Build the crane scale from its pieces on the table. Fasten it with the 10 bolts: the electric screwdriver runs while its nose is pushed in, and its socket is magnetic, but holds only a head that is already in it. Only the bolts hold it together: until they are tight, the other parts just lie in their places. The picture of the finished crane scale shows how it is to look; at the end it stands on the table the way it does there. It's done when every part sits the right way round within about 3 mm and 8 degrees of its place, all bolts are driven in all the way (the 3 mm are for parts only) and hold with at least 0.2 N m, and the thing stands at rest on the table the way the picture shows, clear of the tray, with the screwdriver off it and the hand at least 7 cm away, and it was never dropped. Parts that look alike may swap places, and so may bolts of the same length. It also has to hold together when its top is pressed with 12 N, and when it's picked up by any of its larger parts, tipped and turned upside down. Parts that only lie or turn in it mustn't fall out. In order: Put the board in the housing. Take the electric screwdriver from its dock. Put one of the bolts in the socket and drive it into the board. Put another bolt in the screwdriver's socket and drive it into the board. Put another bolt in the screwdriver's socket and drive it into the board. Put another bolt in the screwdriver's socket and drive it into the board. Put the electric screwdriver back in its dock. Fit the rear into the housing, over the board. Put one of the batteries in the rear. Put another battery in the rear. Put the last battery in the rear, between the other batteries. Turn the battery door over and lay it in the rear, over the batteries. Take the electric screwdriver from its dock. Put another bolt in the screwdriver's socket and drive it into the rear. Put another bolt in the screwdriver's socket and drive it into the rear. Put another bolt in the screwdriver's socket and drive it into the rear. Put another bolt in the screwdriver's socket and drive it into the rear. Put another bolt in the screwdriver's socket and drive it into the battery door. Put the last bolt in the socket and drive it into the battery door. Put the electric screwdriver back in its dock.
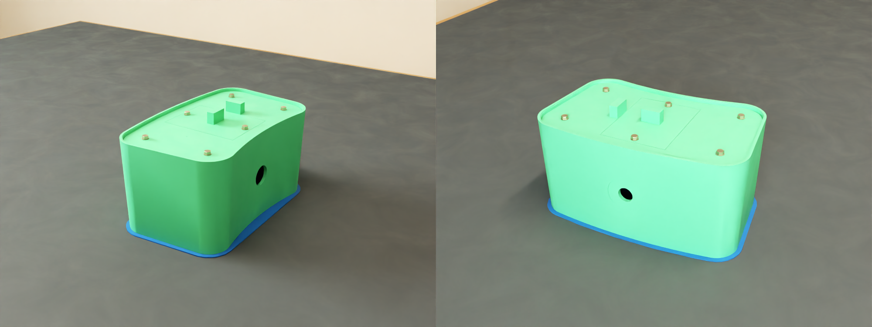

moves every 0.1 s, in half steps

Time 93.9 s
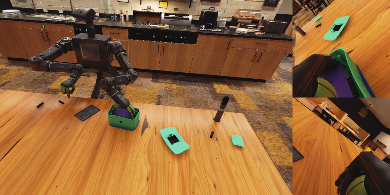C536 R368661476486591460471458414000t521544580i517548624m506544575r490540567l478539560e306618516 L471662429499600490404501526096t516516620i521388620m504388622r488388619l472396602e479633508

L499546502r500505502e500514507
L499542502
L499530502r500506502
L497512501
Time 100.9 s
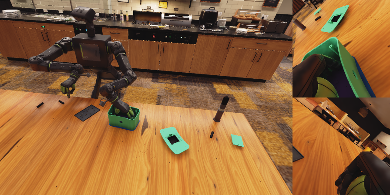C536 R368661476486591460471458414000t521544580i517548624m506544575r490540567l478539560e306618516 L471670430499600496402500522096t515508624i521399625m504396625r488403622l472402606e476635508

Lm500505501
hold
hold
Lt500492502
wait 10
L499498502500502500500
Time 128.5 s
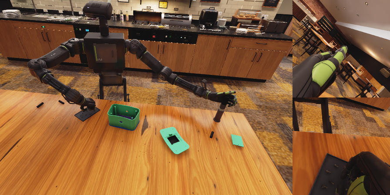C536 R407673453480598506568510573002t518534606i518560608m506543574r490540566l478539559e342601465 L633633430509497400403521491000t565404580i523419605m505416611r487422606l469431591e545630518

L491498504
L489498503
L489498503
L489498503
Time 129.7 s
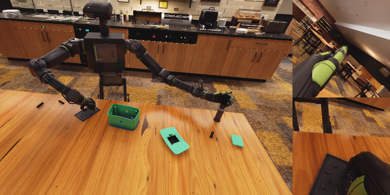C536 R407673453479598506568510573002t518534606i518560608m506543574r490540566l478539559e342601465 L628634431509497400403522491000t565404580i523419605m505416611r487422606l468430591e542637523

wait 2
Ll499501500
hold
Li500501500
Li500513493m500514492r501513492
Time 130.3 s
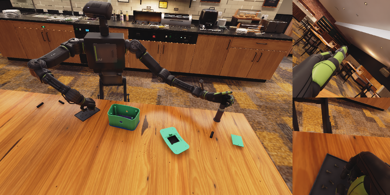C536 R407673453480598506568510573002t518534606i518560608m506543574r490540566l478539559e342601465 L629634431509497400403522491000t565404580i523419605m505416611r487422606l468431591e542636523

L498496499l501500500
L498496496i500501500m500513492r501513492
L498496496i500493504m500511490r500511490
L498498496m500510490r500510490
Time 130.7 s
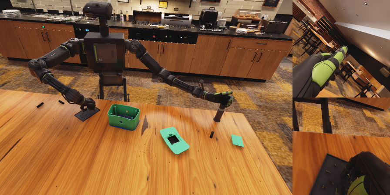C536 R407673453480598506568510573002t518534606i518560608m506543574r490540566l478539559e342601465 L629633430509497400403522491000t565404580i523427601m505431602r488436597l469431591e542636522

L499496495m500509489r500508489
L499496495i500504497m500501499r500501499l500505496
L496498495t499500500i500505497m500501498r501501498
L496498495i500505497m500502498r501501498l500505496
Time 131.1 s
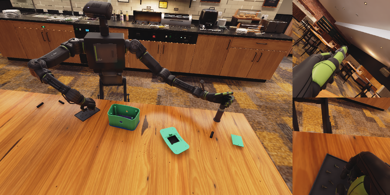C536 R407673453480598506568510573002t518534606i518560608m506543574r490540566l478539559e342601465 L629633429509498400403522491000t565404580i523425602m505440593r487444589l469434589e542635520

Lt498499499i500505497m500502497l500504498
L495496497t496498499i500505497m500502497r500502497l501504498
Lt495498499i500505497m500502497r500502497l501504498
Lt495498499i500505497m500502497
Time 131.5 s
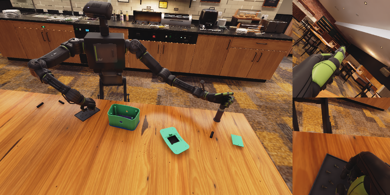C536 R407673453479598506568510573002t518534606i518560608m506543574r490540566l478539559e342601465 L630634429509498400403522491000t560402579i523432597m505442590r488446587l470438586e543634519

Lt495498499
Lt496498499i500503498m500502497r500501497l500502498
Li500503498r500501498
Lr500501498
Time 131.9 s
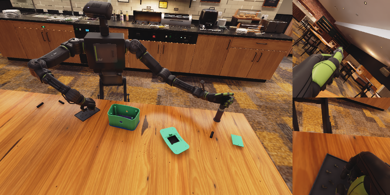C536 R407673453480598506568510573002t518534606i518560608m506543574r490540566l478539559e342601465 L629634428509498400403522491000t556400578i523436595m505444588r488447586l470440586e543634519

Lt499500500i499502498m500502497r500501498
Li499502498r500501498
L496496500499498502500i500502498r500501498
L500496500498498508500i500502498m500502497r500501498
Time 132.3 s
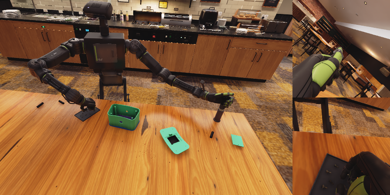C536 R407673453480598506568510573002t518534606i518560608m506543574r490540566l478539559e342601465 L630633428509498400403522491000t554400578i522438592m505445587r488449585l470440585e543634519

L505494499496498511500i500502498r500501498
L509492501498498508500i500502498r500501498
L509488501i500502498m500501497r500501498l500501499
L506470501i500502498m500501497r500501498l500501499
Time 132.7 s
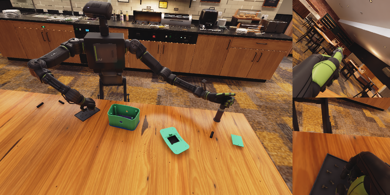C536 R407673453480598506568510573002t518534606i518560608m506543574r490540566l478539559e342601465 L632633428510498400402517490000t554400578i522441590m505448586r488450584l470441584e544631518

L502450504i500502498m500501497r500501498l500501499
L497430505i500502498m500501497r500501498l500501499
L495418504i500502498m500501497r500501498
L496412502i500502498m500501497r500501498l500501499
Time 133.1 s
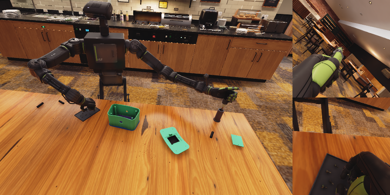C536 R407673453479598506568510573002t518534606i518560608m506543574r490540566l478539559e342601465 L632622428510497401402517490000t554400578i522443588m505449585r488452584l470442584e547630524

L497416501i500502498m500501497r500501498
L497426501i500502498m500501497r500501498l500501499
L497440501i500502498m500501497r500501498
L496466502i500502498m500501497r500501498l500501499
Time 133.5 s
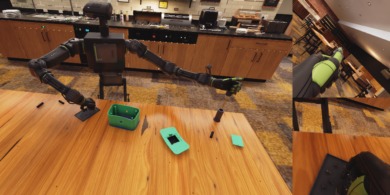C536 R407673453480598506568510573002t518534606i518560608m506543574r490540566l478539559e342601465 L632606428510497401402517490000t554400578i522445586m505451583r488453583l470443583e553622528

Li500502498m500501497r500501498
L496496502i500502497m500501497r500501498l500501499
Lm500501497r500501498
Lm500501497r500501498
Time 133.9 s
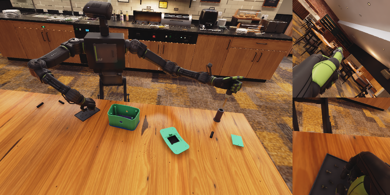C536 R407673453480598506568510573002t518534606i518560608m506543574r490540566l478539559e342601465 L632604428510497401402516490000t554400578i522447584m505453582r488455581l470444582e553622528

Li500501497m500501497r500501498l500501499
Lr500501497
Li500501497m500501497
Lm500501497
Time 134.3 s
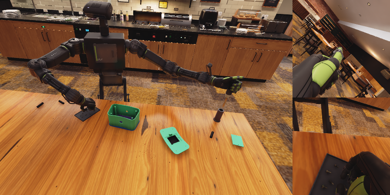C536 R407673453480598506568510573002t518534606i518560608m506543574r490540566l478539559e342601465 L632604428510497401402517490000t554400578i522448583m505454582r488456580l470445582e553622528

Li500501497m500501496r500501497l501501499
hold
Li500501497
Lm500501496r500501497l500501499
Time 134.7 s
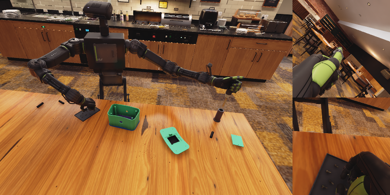C536 R407673453480598506568510573002t518534606i518560608m506543574r490540566l478539559e342601465 L632604428510497401402517490000t554400578i522449582m505455581r488457580l471445581e553622528

Li500501497
hold
Li500501497l500501499
Lr500501497
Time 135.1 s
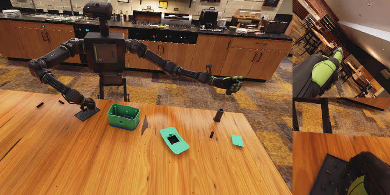C536 R407673453480598506568510573002t518534606i518560608m506543574r490540566l478539559e342601465 L632604428510497401402517490000t554400578i522450582m505456580r489458579l470446581e553622528

Li500501497
Lm500500496l500501499
Li500501497
Lm500500496
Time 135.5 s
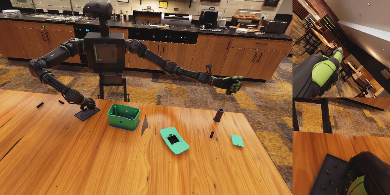C536 R407673453480598506568510573002t518534606i518560608m506543574r490540566l478539559e342601465 L632604428510497401402517490000t554400578i522450582m505457580r489459578l470447581e553622528

Li500501497r500501497l500501499
Lm500500496
Li500501497
Lm500500496l500501499
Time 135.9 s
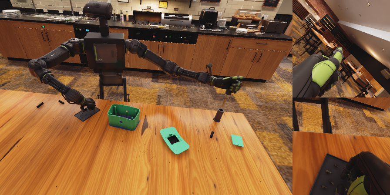C536 R407673453480598506568510573002t518534606i518560608m506543574r490540566l478539559e342601465 L632604428510497401402517490000t554400578i522451581m505457579r489460578l470448580e553622528

hold
Li500501497m500500496
hold
Lm500500496
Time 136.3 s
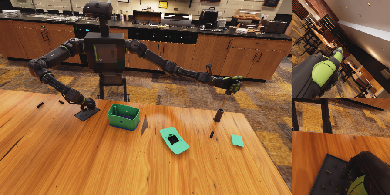C536 R407673453480598506568510573002t518534606i518560608m506543574r490540566l478539559e342601465 L632604428510497401402517490000t554400578i522452581m505458579r489460578l470449580e553622528

hold
Lm500500496r500500497
Li500501497
hold
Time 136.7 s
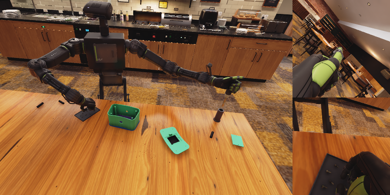C536 R407673453480598506568510573002t518534606i518560608m506543574r490540566l478539559e342601465 L632604428510497401402517490000t554400578i522452581m505458579r489460577l470449580e553622528

hold
Lm500500496r500500497l500501499
hold
hold
Li500501496r500500497l501501499
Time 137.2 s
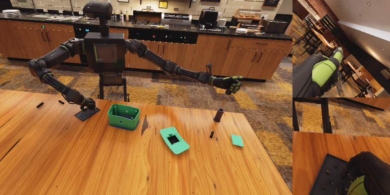C536 R407673453480598506568510573002t518534606i518560608m506543574r490540566l478539559e342601465 L632604428510497401402517490000t554400578i522453581m505459578r489461577l470450580e553622528

Lm500500496
hold
Lr500500497
Lm500500496l500501499
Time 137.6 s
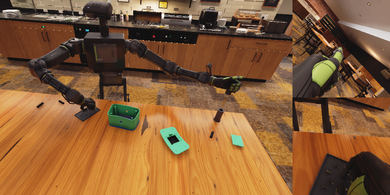C536 R407673453480598506568510573002t518534606i518560608m506543574r490540566l478539559e342601465 L632604428510497401402517490000t554400578i522453580m505459578r489461577l471450580e553622528

hold
R496500502500502500500 Lr500500497
R494502506500508500500 Lm500500495
R491504507500514500500
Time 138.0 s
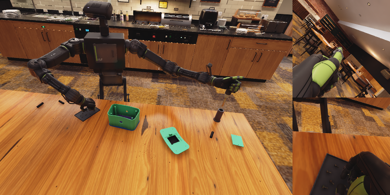C536 R407673454480598507570510571002t518534606i518560608m506543574r490540566l478539559e341601466 L632604428510497401402517490000t554400578i522453580m505459578r489462576l471451580e553622528

R489504507500514500500 Lr500500497
R490504508498514499500
R490504508498514499500 Li500501496l500501499
R491506507501512498500 Lr500500497
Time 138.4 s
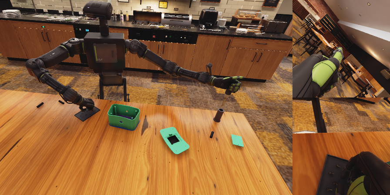C536 R405675455481598508577510563002t518534606i518560608m506543574r490540566l478539559e336601468 L632604428510497401402517490000t554400578i522454580m505460577r489462576l471451580e553622528

R495508504
R497508501500502500500 Ll500501498
R498510499 Lr500500497
R497510501
